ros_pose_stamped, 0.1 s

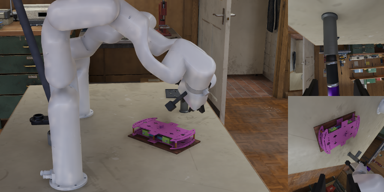R 481 -233 235, 1 75 -66, -50 58 64, 34. L 561 228 168, -11 94 -33, -99 -10 4, 56. Camera 208 -1636 709, 8 95 -30, 100 -8 0
right_pose: {position: {x: 0.4806, y: -0.2335, z: 0.2346}, orientation: {x: -0.236, y: 0.881, z: 0.395, w: 0.110}}
right_gripper: {position: 0.0340}
left_pose: {position: {x: 0.5610, y: 0.2280, z: 0.1680}, orientation: {x: -0.595, y: 0.558, z: 0.441, w: 0.376}}
left_gripper: {position: 0.0563}

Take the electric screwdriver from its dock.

right_pose: {position: {x: 0.4806, y: -0.2338, z: 0.2346}, orientation: {x: -0.235, y: 0.881, z: 0.395, w: 0.110}}
left_pose: {position: {x: 0.5673, y: 0.2551, z: 0.1602}, orientation: {x: -0.589, y: 0.532, z: 0.454, w: 0.405}}
